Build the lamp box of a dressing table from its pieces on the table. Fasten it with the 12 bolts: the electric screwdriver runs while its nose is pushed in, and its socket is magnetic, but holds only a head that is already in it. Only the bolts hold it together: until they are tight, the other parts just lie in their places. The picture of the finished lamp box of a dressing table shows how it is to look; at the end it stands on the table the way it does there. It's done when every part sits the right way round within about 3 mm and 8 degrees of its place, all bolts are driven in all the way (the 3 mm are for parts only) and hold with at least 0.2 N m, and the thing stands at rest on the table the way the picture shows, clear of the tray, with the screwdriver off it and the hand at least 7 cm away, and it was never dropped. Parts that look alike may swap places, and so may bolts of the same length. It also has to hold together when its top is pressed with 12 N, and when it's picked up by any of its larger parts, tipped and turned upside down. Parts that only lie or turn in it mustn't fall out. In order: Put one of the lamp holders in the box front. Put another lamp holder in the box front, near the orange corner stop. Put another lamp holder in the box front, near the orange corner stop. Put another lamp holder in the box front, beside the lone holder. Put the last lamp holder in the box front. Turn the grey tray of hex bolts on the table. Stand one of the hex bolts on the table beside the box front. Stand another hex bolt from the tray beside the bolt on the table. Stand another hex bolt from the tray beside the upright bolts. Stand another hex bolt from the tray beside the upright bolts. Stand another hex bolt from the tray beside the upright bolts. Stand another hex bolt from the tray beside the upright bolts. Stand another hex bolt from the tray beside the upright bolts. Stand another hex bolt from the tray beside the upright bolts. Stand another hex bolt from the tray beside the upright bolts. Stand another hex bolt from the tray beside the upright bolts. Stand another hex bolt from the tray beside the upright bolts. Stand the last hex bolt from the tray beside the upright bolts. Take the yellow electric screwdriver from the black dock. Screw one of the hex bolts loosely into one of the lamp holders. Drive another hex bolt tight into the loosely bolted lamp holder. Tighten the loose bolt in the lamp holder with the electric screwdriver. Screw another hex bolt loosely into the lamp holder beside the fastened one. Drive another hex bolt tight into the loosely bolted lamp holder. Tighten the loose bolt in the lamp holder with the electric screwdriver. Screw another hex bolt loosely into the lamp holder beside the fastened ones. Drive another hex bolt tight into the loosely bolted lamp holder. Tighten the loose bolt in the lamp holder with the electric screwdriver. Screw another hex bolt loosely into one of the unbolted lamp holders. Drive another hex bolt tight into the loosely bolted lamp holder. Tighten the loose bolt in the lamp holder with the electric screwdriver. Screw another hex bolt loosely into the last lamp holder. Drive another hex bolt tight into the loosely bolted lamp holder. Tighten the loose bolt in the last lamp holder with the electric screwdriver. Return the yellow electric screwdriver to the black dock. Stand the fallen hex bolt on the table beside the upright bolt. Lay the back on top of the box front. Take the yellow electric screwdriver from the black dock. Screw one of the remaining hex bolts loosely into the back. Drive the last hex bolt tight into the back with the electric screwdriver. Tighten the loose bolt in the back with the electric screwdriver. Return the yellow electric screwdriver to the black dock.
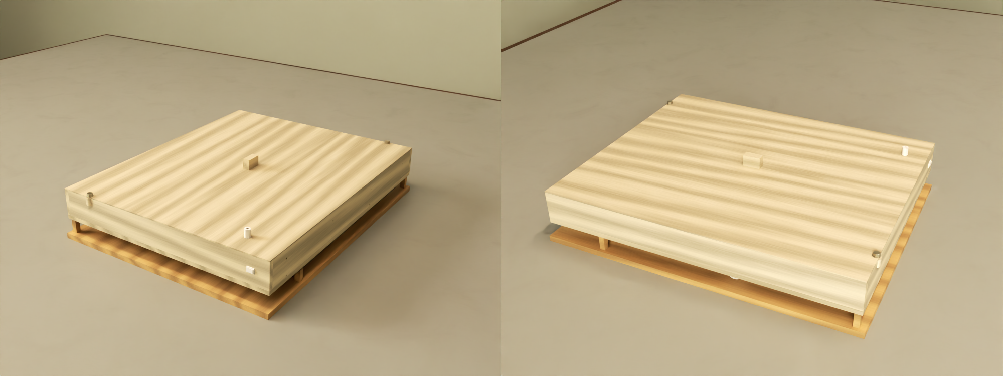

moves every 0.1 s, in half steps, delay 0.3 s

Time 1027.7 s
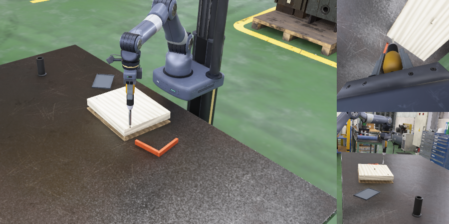C533 R473713610499600500499500600036e504646688

R428472577500526500500
R426478577500528500500
R424480578500528500500
R423482580502528500500
